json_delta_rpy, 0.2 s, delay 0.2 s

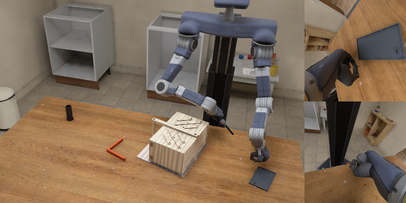R 211 -9 91, -21 -21 -95, -79 62 4, 0, tips 35 64 103, 20 38 67, 6 37 67, -9 33 63, -22 31 60. L 457 264 43, -25 -37 -89, 31 -91 29, 0, tips 18 -39 106, 19 -51 108, 7 -44 65, -10 -42 57, -22 -41 52. Base. Camera 1864 80 1230, -81 -23 -53, -28 96 2

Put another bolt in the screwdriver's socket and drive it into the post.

{"left": {"position": {"x": -4.8, "y": -9.7, "z": 10.1}, "rotation": {"roll": -9.7, "pitch": -0.4, "yaw": -8.9}}}
